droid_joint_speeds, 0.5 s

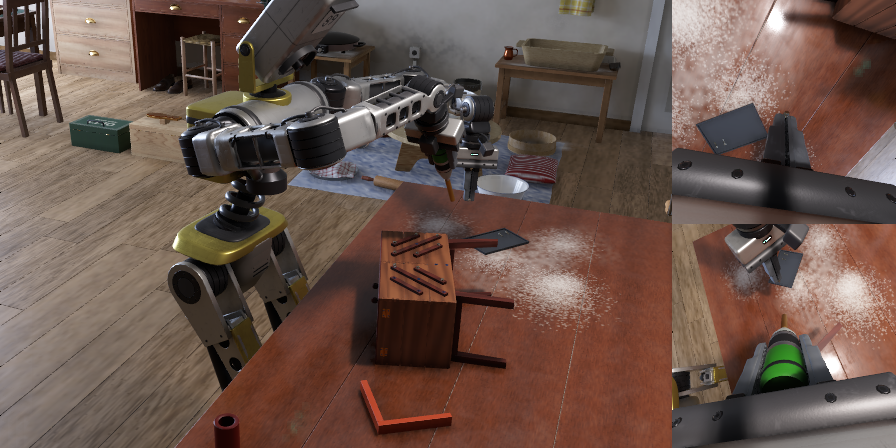R joints 107 14 -88 92 -66 60 -11, 400 127 324, 0 58 -82, 100 0 0, 37. L joints 80 75 -78 112 -88 88 -26, 395 327 174, 4 -11 -99, -89 -46 1, 2. Torso joints 385. Base. Camera 987 -1352 885, -45 79 -41, 86 50 2

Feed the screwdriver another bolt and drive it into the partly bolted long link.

[0.00, 0.00, 0.00, 0.00, 0.00, 0.00, 0.00, 1.00, -0.27, 0.14, 0.11, -0.13, 0.85, -0.60, -1.11, 1.00, 0.000, 0.000, 0.000, 0.000]
